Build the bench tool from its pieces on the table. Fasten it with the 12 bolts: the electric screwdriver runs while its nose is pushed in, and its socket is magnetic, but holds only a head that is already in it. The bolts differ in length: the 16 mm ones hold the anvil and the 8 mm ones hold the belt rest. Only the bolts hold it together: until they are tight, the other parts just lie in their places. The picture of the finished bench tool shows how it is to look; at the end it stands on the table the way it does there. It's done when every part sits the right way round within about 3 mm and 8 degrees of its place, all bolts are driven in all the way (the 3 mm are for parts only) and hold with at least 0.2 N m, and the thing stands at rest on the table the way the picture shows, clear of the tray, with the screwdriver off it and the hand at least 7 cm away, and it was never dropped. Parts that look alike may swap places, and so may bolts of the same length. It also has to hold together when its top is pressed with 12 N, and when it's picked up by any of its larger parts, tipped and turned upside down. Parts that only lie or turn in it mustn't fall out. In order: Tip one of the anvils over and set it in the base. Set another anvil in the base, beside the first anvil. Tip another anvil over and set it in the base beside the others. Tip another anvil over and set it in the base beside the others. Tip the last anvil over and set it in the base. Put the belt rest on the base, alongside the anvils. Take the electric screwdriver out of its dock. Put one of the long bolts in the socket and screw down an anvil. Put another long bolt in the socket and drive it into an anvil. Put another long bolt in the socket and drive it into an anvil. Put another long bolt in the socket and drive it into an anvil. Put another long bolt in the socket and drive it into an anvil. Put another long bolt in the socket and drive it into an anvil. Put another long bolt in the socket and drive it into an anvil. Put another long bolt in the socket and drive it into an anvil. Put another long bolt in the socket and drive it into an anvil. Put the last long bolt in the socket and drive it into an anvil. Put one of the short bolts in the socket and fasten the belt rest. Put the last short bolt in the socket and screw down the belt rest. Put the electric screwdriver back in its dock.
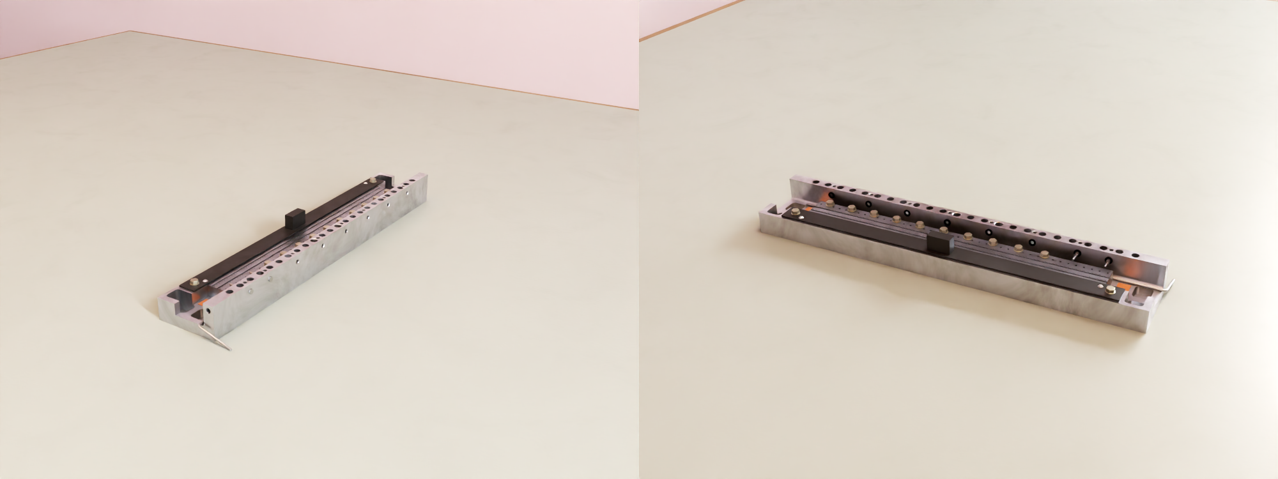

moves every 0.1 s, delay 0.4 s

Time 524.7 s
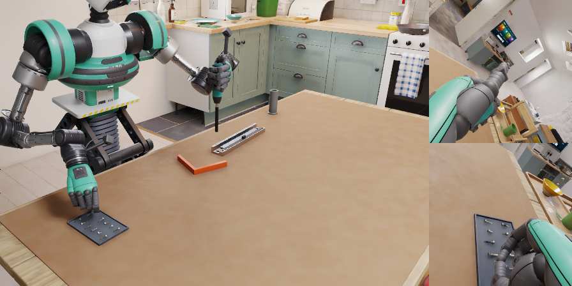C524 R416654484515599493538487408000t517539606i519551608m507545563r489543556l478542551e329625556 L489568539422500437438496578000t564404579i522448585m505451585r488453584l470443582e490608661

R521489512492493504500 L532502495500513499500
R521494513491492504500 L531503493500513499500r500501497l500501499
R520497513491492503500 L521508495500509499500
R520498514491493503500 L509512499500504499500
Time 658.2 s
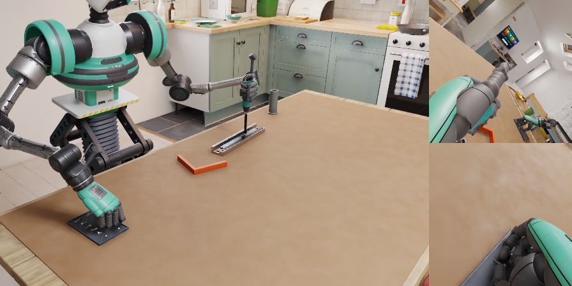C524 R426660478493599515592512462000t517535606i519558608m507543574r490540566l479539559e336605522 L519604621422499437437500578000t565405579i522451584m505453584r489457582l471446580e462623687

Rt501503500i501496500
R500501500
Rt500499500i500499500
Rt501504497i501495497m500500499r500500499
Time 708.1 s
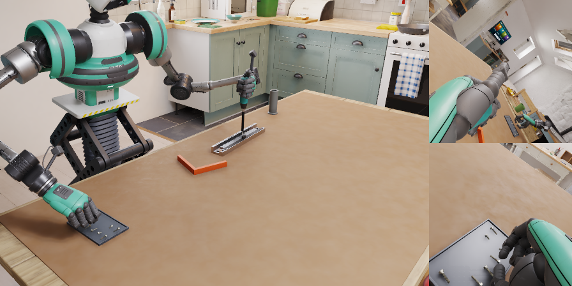C524 R414654470518597515593488464001t517535607i518559608m506543574r490541566l478539560e320590521 L516599618418496443443501582000t565404579i522451584m505454584r489458581l471447580e463622687

L501502501
L500499500
hold
hold
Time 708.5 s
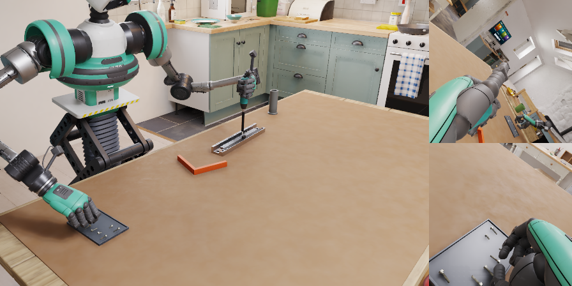C524 R414654470518597515593488464001t517535607i518559608m506543574r490541566l478539560e320590521 L516599618418496443443501582000t565404579i522451584m505454584r489458581l471447580e463622687

hold
hold
hold
hold
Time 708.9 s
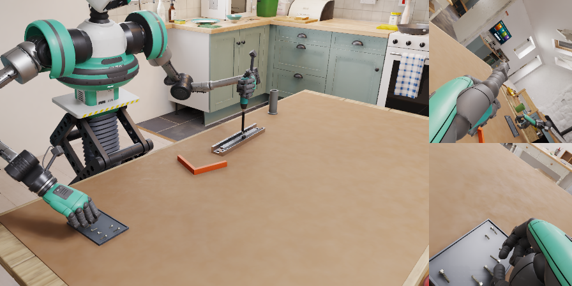C524 R414654470518597515593488464001t517535607i518559608m506543574r490541566l478539560e320590521 L516599618418496443443501582000t565404579i522451584m505454584r489458581l471447580e463622687

hold
hold
hold
hold
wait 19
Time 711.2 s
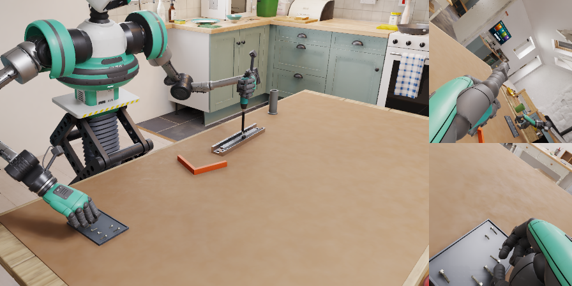C524 R414654470518597515593488464001t517535607i518559608m506543574r490541566l478539560e320590521 L516599618418496443443501582000t565404579i522451584m505454584r489458581l471447580e463622687

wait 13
L500500501
hold
L501500501
L501500501
L500500502
L500500502l500501499
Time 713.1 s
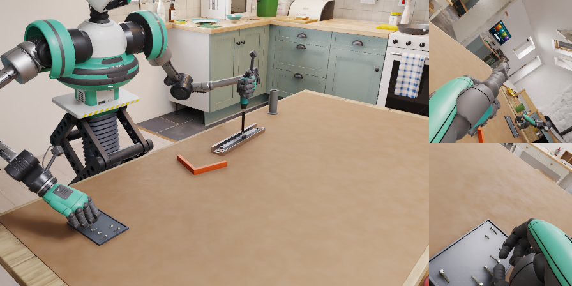C524 R414654470518597515593488464001t517535607i518559608m506543574r490541566l478539560e320590521 L516599618418496443443501582000t565404579i522451584m505454584r489458581l471447580e463622687

L500501501
L500502500
L500499500
hold
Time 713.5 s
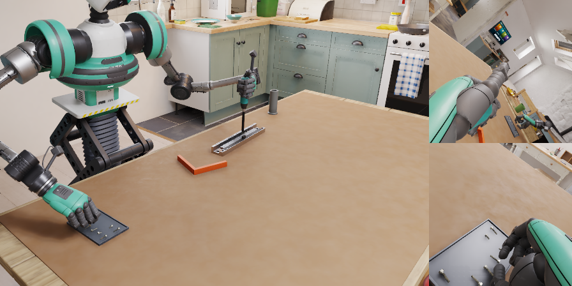C524 R414654470518597515593488464001t517535607i518559608m506543574r490541566l478539560e320590521 L516599619418496443443501582000t565404579i522451584m505454584r489458581l471447580e463622687

hold
hold
hold
hold
hold
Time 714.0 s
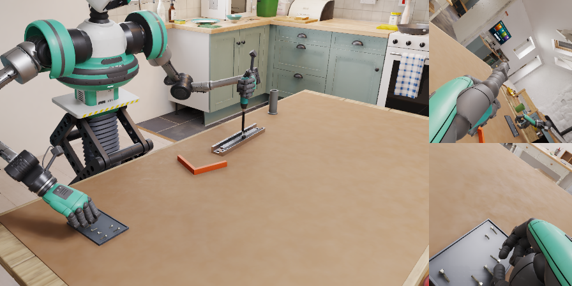C524 R414654470518597515593488464001t517535607i518559608m506543574r490541566l478539560e320590521 L516599619418496443443501582000t565404579i522451584m505454584r489458581l471447579e463622687

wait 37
L500497500
L500496499
Li500501497r500500497
L499499499
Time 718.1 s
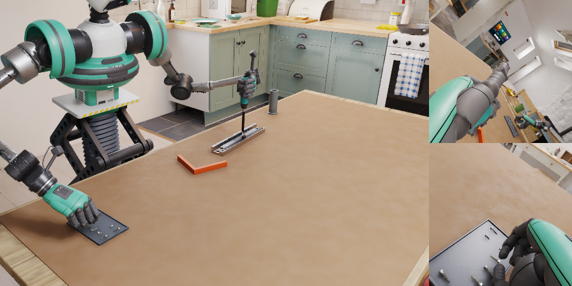C524 R414654470518597515593488464001t517535607i518559608m506543574r490541566l478539560e320590521 L516599619418496443443501582000t565404579i522451584m505454584r489458581l471447579e463622687

L499500500
L499501500
L500501500
L500502500
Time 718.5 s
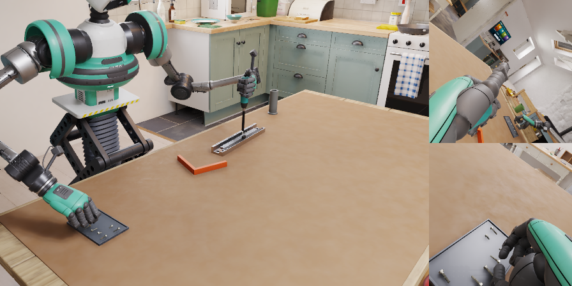C524 R414654470518597515593488464001t517535607i518559608m506543574r490541566l478539560e320590521 L516598618418496443443501582000t565404579i522451584m505454583r489459581l471447579e463622687

L500502500
L499502500
L500501500
L500502500
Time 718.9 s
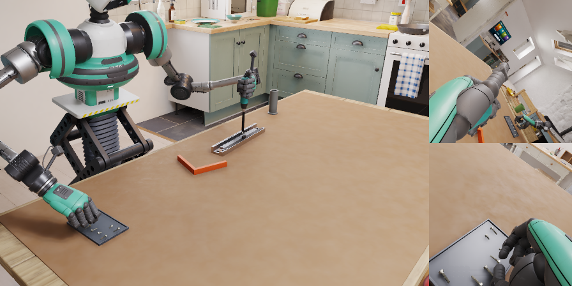C524 R414654470518597515593488464001t517535607i518559608m506543574r490541566l478539560e320590521 L516599618418496443443501582000t565404579i522451584m505454583r489459581l471447579e463622687

L500502500
L500502501
L500502501
L500502500
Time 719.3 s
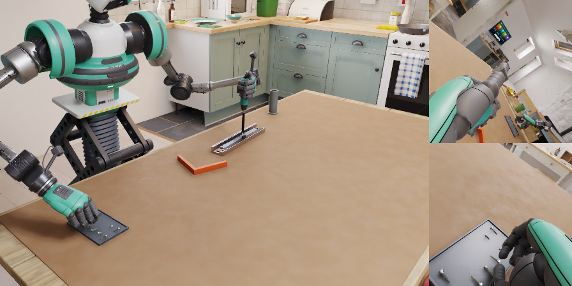C524 R414654470518597515593488464001t517535607i518559608m506543574r490541566l478539560e320590521 L517600618418496443443501582000t565404579i522451584m505454583r489459581l471447579e463622687

hold
L500499500
hold
hold
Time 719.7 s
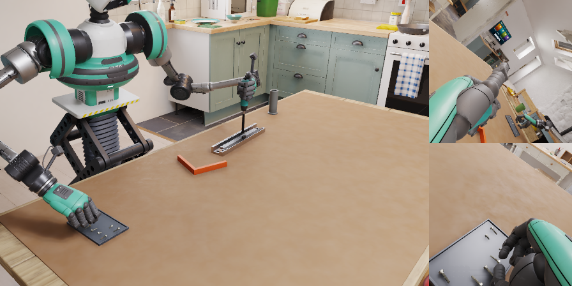C524 R414654470518597515593488464001t517535607i518559608m506543574r490541566l478539560e320590521 L516601618418496443443501582000t565404579i522451584m505454583r489459581l471447579e463623687

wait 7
L500500500
L500502500
L499503500
L500503500
L501503500
L501503500
L500503500
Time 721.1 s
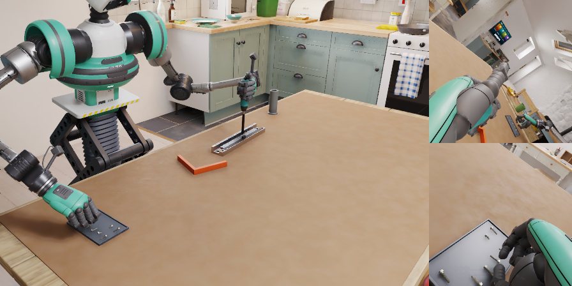C524 R414654470518597515593488464001t517535607i518559608m506543574r490541566l478539560e320590521 L517602618418496443443501582000t565404579i522451584m505454583r489459581l471447579e463623687

L500504501
hold
hold
L501503500
